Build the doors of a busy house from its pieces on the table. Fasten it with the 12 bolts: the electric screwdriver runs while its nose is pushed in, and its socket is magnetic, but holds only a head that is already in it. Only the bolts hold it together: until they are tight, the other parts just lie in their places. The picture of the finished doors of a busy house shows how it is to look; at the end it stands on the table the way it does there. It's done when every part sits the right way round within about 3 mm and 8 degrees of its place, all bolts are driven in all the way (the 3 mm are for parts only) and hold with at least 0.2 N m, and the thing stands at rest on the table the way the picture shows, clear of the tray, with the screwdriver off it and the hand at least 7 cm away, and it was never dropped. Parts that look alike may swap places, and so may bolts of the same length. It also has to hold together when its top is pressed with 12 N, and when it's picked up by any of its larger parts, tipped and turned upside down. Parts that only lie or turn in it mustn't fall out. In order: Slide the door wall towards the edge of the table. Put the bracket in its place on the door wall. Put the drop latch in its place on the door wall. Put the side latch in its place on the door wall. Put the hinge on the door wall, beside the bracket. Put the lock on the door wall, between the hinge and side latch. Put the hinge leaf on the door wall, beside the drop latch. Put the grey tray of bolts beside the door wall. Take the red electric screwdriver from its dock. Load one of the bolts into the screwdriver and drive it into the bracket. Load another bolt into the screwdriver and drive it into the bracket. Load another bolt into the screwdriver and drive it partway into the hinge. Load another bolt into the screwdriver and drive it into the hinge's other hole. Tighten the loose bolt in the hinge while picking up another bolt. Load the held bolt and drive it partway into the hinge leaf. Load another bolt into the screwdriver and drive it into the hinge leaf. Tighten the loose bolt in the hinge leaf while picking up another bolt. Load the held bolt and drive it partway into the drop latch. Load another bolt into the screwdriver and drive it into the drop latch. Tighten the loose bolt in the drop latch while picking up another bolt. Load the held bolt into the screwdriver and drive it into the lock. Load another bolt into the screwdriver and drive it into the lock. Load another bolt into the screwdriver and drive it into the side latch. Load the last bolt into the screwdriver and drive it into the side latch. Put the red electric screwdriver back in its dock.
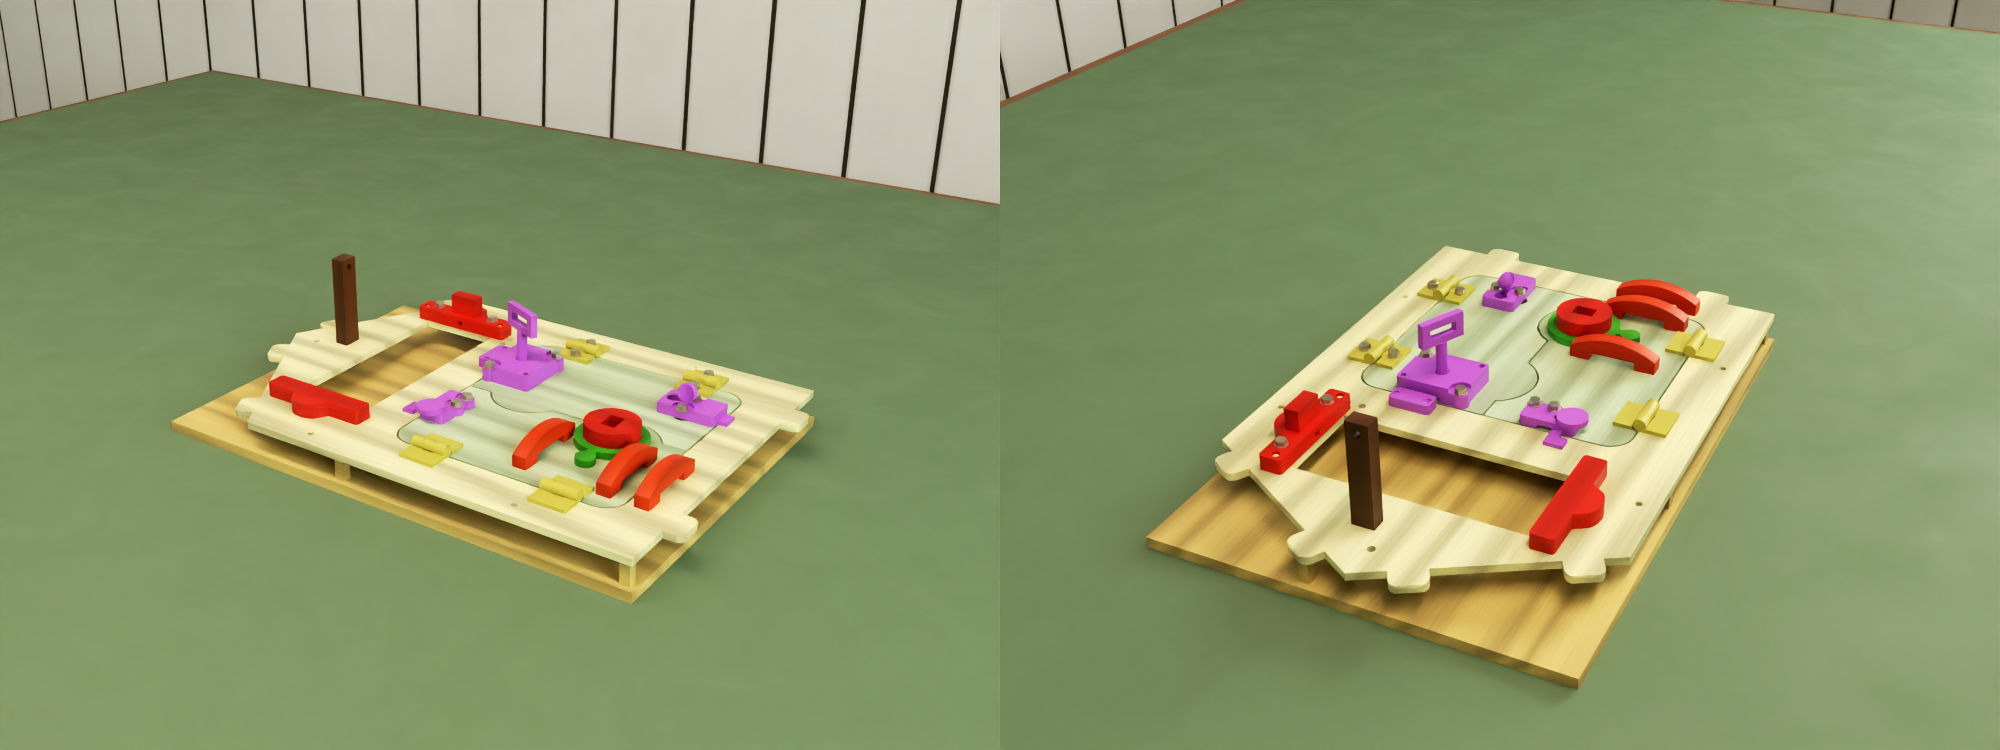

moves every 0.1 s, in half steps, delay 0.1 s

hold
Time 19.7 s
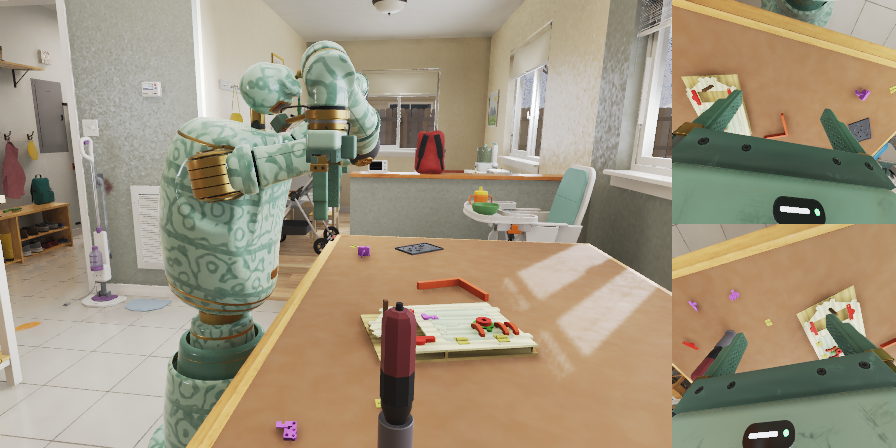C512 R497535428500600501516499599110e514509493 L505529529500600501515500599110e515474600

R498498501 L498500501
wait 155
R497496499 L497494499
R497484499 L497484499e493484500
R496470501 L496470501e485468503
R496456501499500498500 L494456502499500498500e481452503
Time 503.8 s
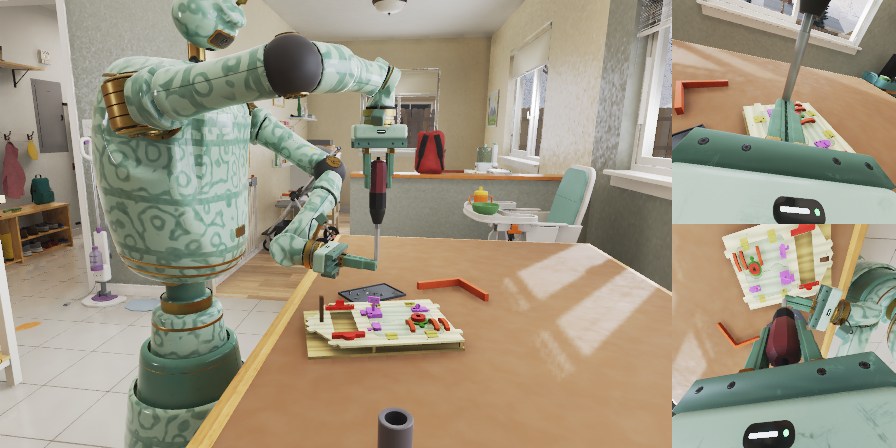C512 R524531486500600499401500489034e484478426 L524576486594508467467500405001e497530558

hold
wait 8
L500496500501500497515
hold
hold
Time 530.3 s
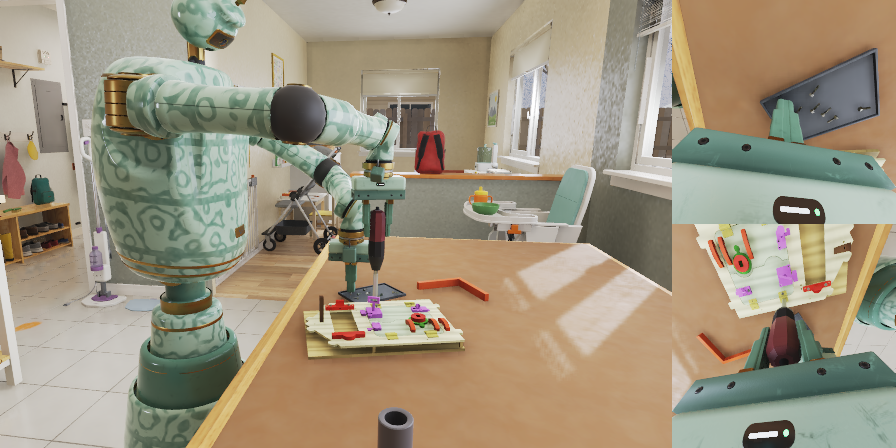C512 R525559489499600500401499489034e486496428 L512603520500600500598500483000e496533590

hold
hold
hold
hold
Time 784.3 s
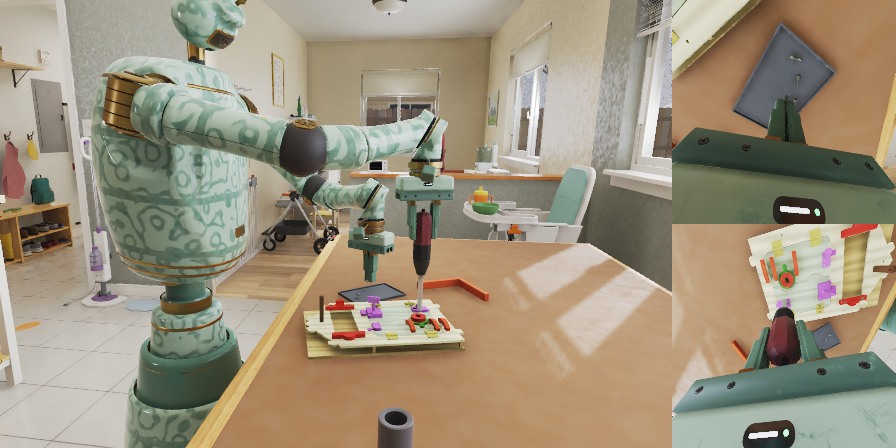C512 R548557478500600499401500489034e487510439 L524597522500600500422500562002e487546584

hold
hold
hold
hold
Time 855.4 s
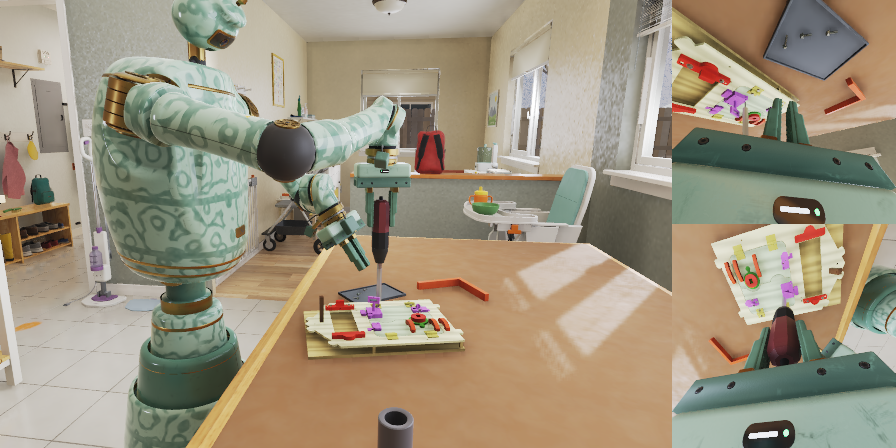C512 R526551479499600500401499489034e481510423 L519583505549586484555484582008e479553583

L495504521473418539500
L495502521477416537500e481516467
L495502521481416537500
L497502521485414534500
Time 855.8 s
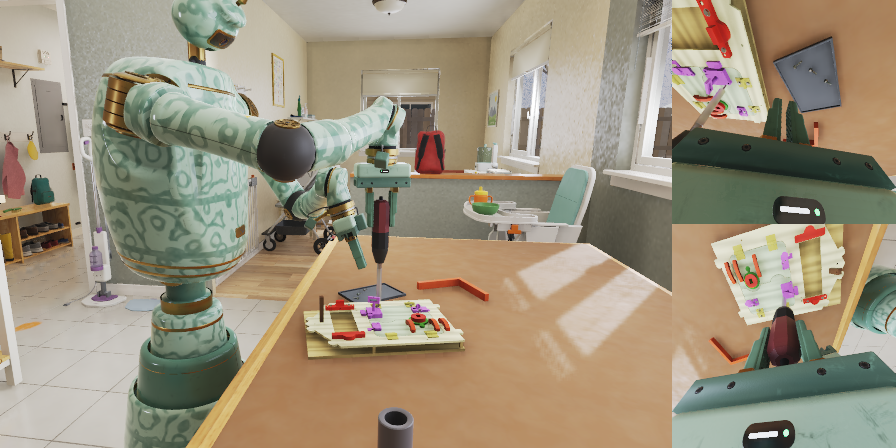C512 R525551479499600500401499489034e481510423 L518584509532594490508508599008e474557577

L495504521489412534500e482508455
L495504521495412532500
L497508524500418529500
L498518526501428523500e486506468
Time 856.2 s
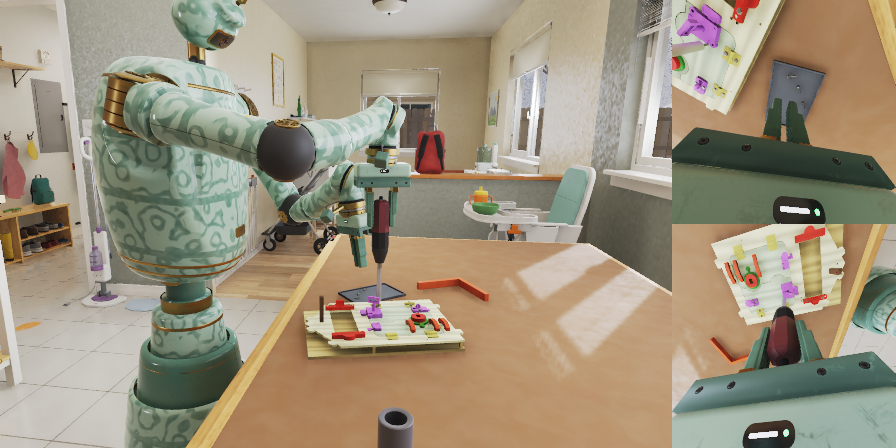C512 R526551479499600500401499489034e481510423 L517584514510599496440509580008e470559567

L501534526501448516500
L501550523502468511500
L502556518502486503500
L501556512
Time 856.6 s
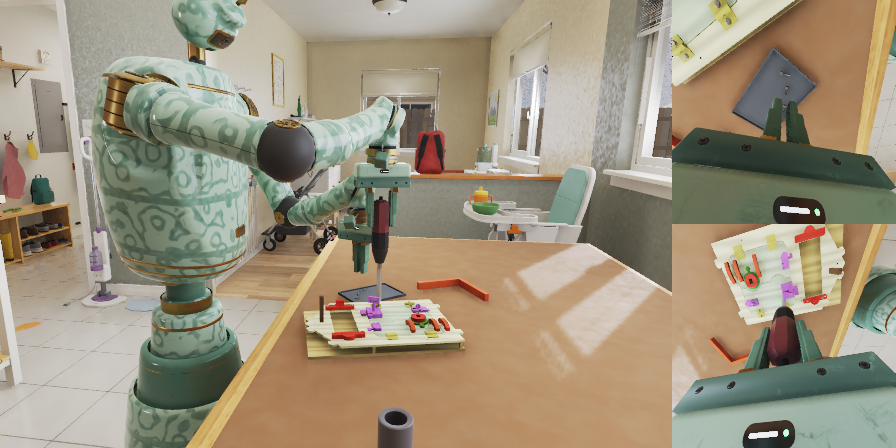C512 R526551479499600500401499489034e481510423 L518593519499600499417500555008e468560567

L500544507
L499528503
L498514501
hold
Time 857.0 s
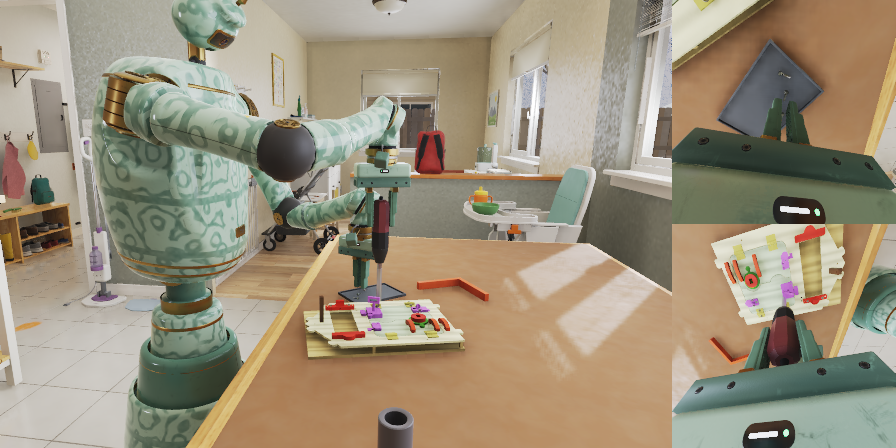C512 R526551479499600500401499489034e481510423 L518601520499600500417500555008e467561569

L500498500
hold
hold
hold
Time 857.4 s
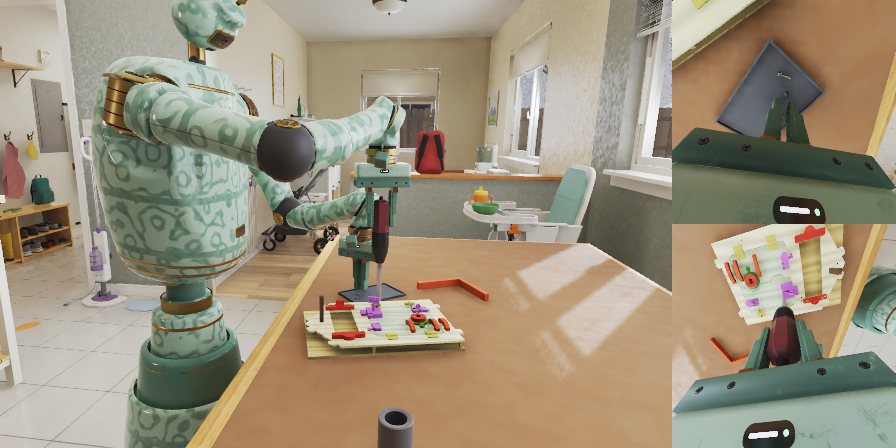C512 R526551479499600500401499489034e481510423 L518601520500600499417500555008e467561570

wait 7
R498498501
R498502504
R498506504
R498508501
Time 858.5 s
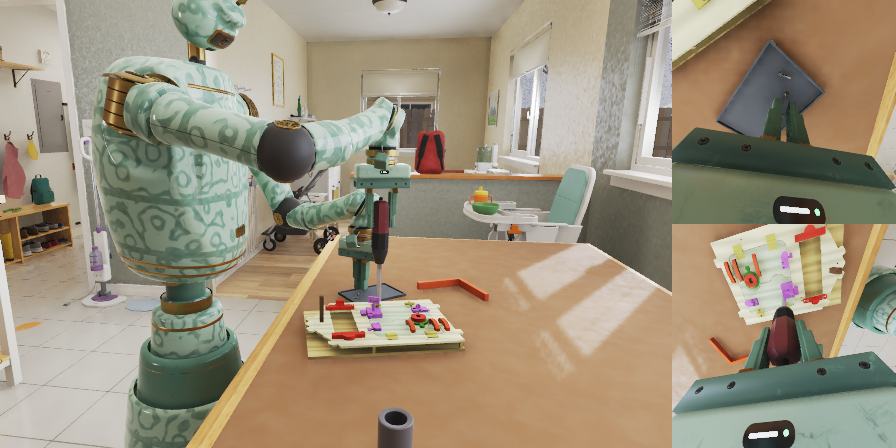C512 R525552480499600500401499489034e481511423 L518601520500600499417500555008e467561570

R498508501
R500506500
R500506500
R500504500
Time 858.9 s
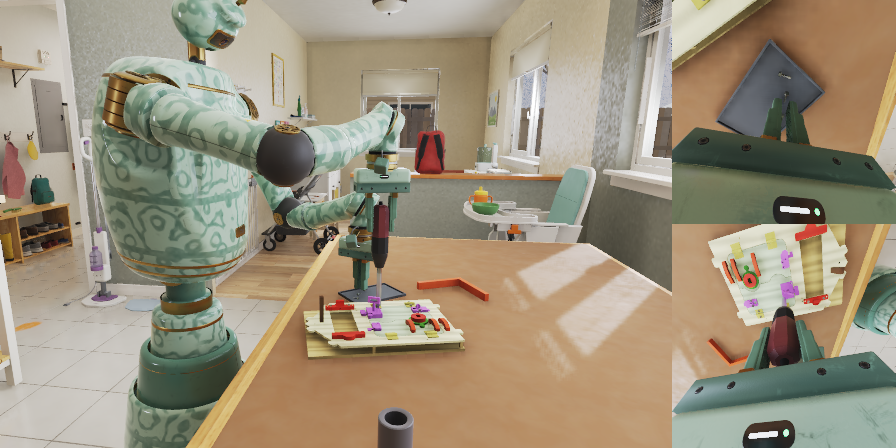C512 R526554480499600500401499489034e481512424 L518601520500600499417500555008e467561570

hold
R498496501
hold
hold
hold
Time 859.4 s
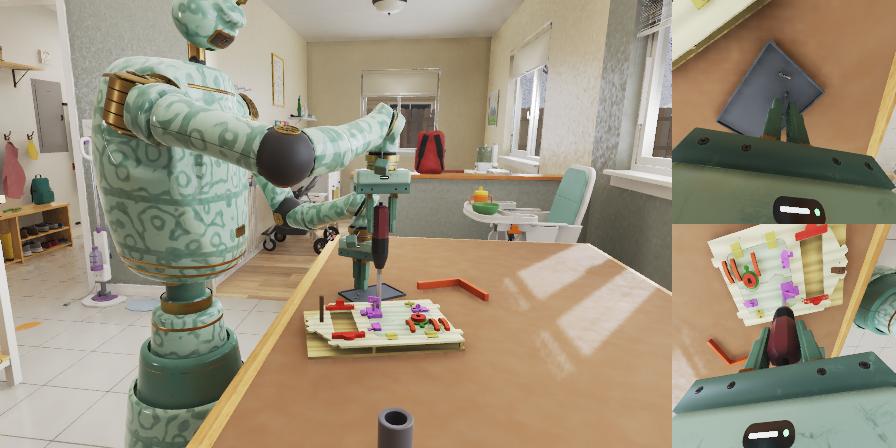C512 R526554480499600500401499489034e481512424 L518601520500600499417500555008e467561570

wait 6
R496498498
R493498497
R493500497
R498500497
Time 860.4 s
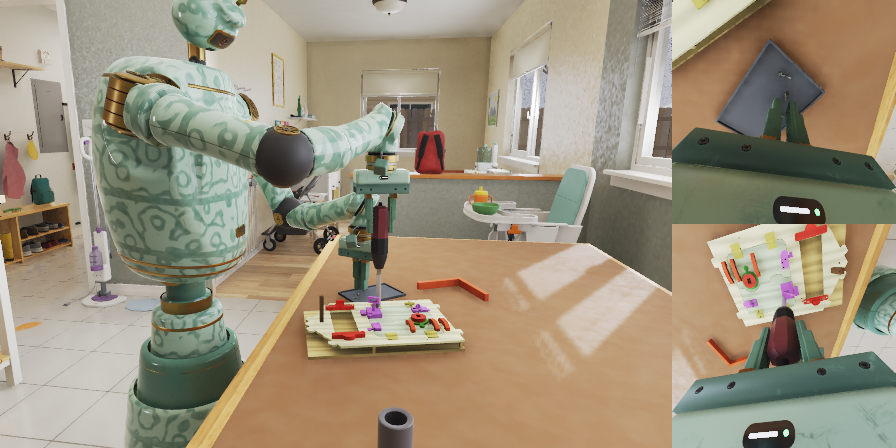C512 R525554480500600500401500489034e480512423 L518601520500600499417500555008e467561570

R502498499
hold
R501498502500500500500
hold
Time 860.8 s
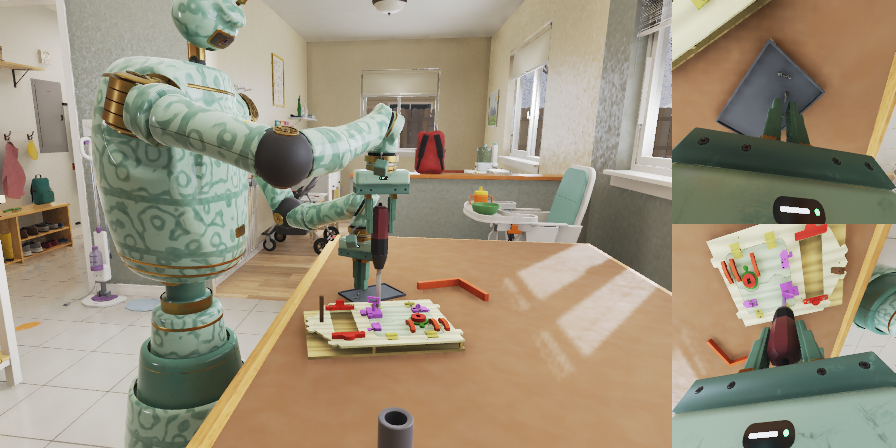C512 R525554479499600500401499489034e480512423 L518601520500600499417500555008e467561570

hold
R499498503
hold
R498498504
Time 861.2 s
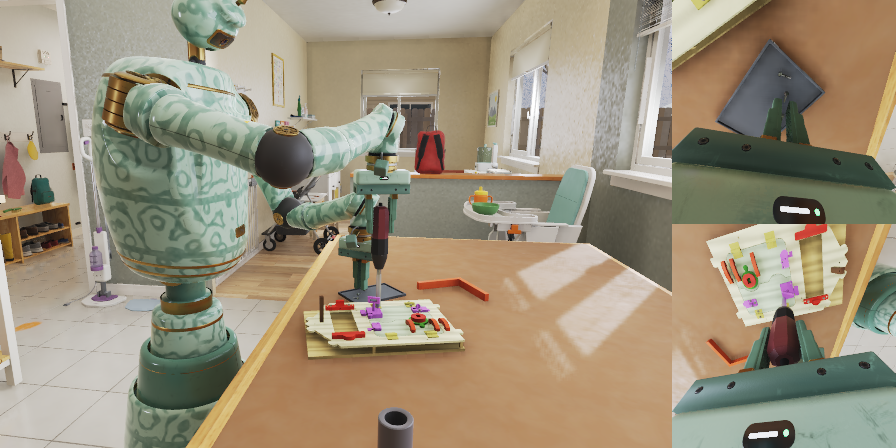C512 R525554479499600500401499489034e480512423 L518601520500600499417500555008e467561570

R497498502
R496498501
hold
R496498498
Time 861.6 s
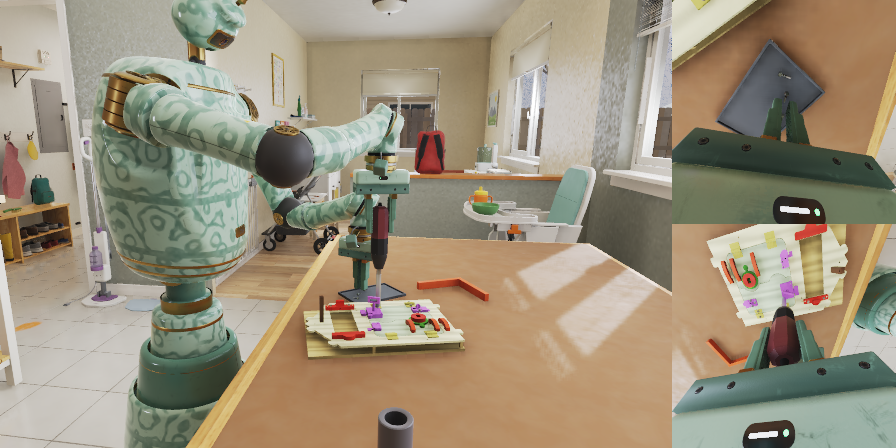C512 R525554480500600500401500489034e481512423 L518601520500600499417500555008e467561570

hold
R500498500
hold
hold
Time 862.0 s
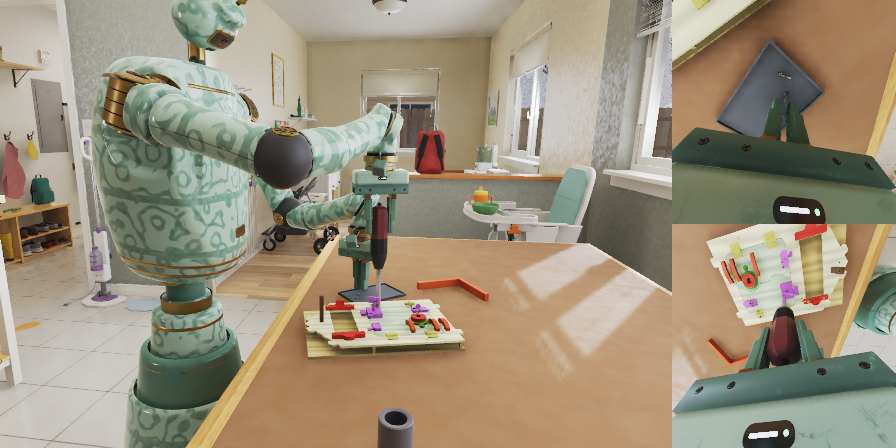C512 R525554479500600501401500489034e480512423 L518601520500600499417500555008e467561570

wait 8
R498502501
R498504501
R498506501
R500506500
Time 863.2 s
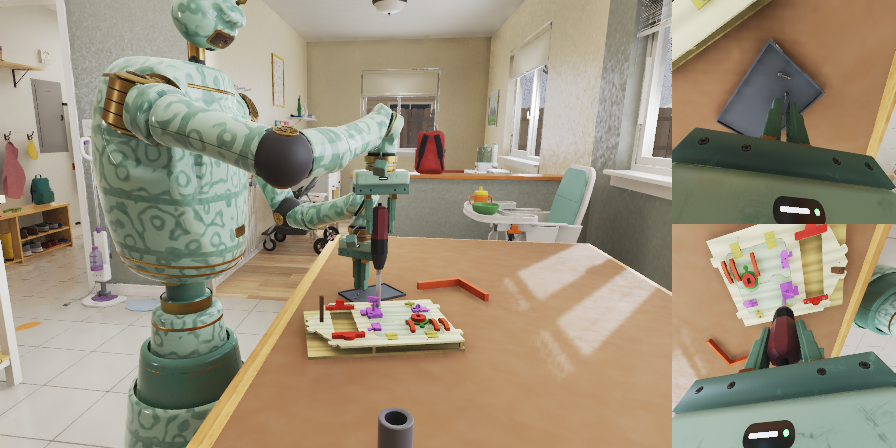C512 R525555480500600500401500489034e480513423 L518601520500600499417500555008e467561570

hold
R498506501
hold
hold
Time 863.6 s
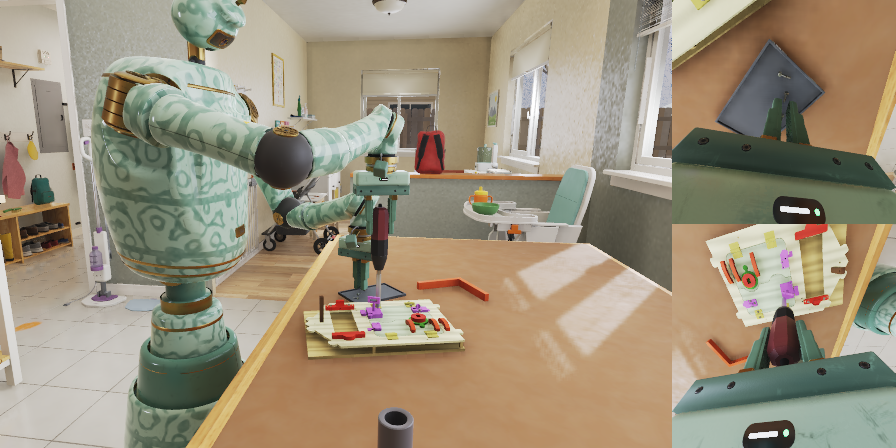C512 R525555480499600500401500489034e480513423 L518601520500600499417500555008e467561570

R500506500
hold
hold
R497506499
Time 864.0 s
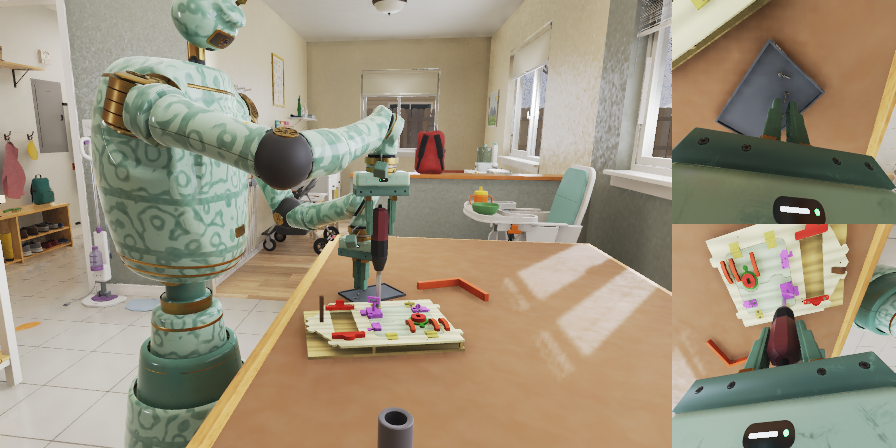C512 R525555480499600500401499489034e480513423 L518601520500600499417500555008e467561570

hold
hold
hold
hold
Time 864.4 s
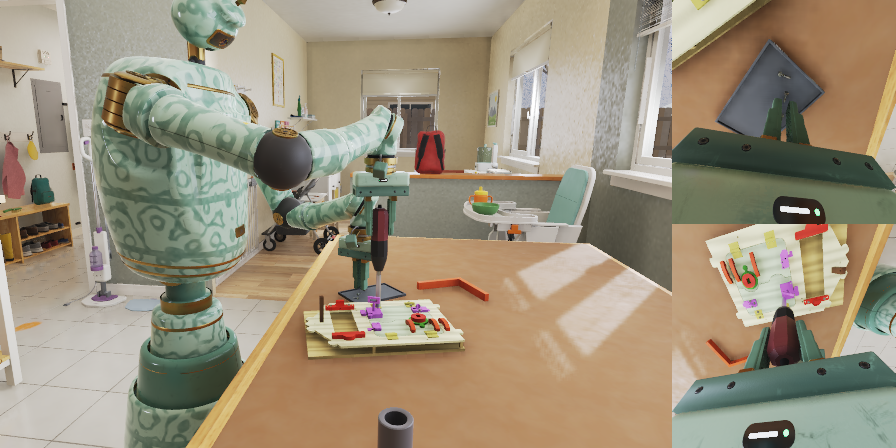C512 R525555479500600500401500489034e480513423 L518601520500600499417500555008e467561570

Re507456488
R498506501
R500506500
hold
